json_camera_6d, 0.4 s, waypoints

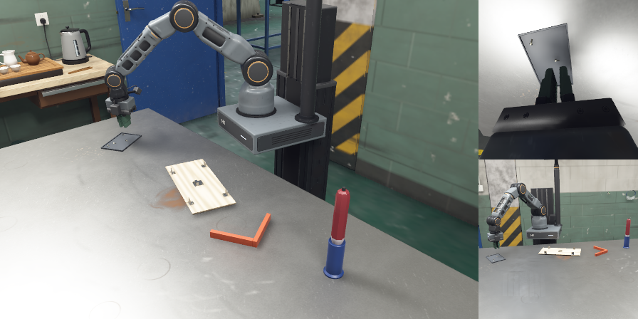R -445 -143 1642, 5 84 55, 95 13 -28, 9. Base. Camera 1477, -2 -88 -47
{"arm": {"position": [-0.445, -0.143, 1.642], "rotation": [0.309, -0.533, 0.787, 0.950, 0.133, -0.283], "gripper": 0.009}, "base": [0.000, 0.000, 0.000]}

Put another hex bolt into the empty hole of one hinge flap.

{"arm": {"position": [-0.441, -0.125, 1.645], "rotation": [-0.217, -0.571, 0.792, 0.976, -0.116, 0.183], "gripper": 0.010}, "base": [0.000, 0.000, 0.000]}
